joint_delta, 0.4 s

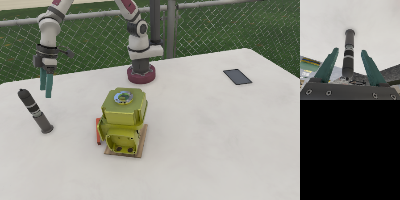R joints 57 25 104 -11 29 -1, 268 -419 176, 22 -37 -90, 87 49 1, 58. Camera 866 -125 561, -74 15 -65, 22 97 -4

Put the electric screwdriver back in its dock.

R500494500500510495500
